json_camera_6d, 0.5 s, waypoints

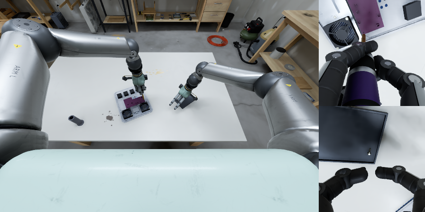R 159 -55 831, -22 44 87, -63 62 -47, 9, tips 0 -14 129, 23 103 129, 0 12 131, -23 103 129. L -122 -121 742, 2 44 90, 0 -90 44, 24, tips 0 9 144, 23 -1 147, 0 -33 146, -23 10 140. Base. Head 0 60. Camera 747, 0 -49 -87
{"right": {"position": [0.159, -0.055, 0.831], "rotation": [0.749, 0.648, -0.140, -0.625, 0.621, -0.472], "gripper": 0.009, "thumb": [0.000, -0.014, 0.129], "index": [0.023, 0.103, 0.129], "middle": [0.000, 0.012, 0.131], "ring": [-0.023, 0.103, 0.129]}, "left": {"position": [-0.122, -0.121, 0.742], "rotation": [-1.000, 0.009, 0.022, 0.001, -0.900, 0.436], "gripper": 0.024, "thumb": [0.000, 0.009, 0.144], "index": [0.023, -0.001, 0.147], "middle": [0.000, -0.033, 0.146], "ring": [-0.023, 0.010, 0.140]}, "base": [0.000, 0.000, 0.000], "head": [-0.002, 1.049]}

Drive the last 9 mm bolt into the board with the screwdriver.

{"right": {"position": [0.159, -0.035, 0.863], "rotation": [0.661, 0.699, -0.272, -0.735, 0.530, -0.423], "gripper": 0.009, "thumb": [0.000, -0.015, 0.129], "index": [0.023, 0.102, 0.129], "middle": [0.000, 0.012, 0.131], "ring": [-0.023, 0.103, 0.129]}, "left": {"position": [-0.121, -0.112, 0.760], "rotation": [-1.000, 0.009, 0.022, 0.001, -0.899, 0.437], "gripper": 0.009, "thumb": [0.000, -0.009, 0.135], "index": [0.023, 0.000, 0.146], "middle": [0.000, -0.006, 0.138], "ring": [-0.023, 0.011, 0.140]}, "base": [0.000, 0.000, 0.000], "head": [-0.002, 1.049]}
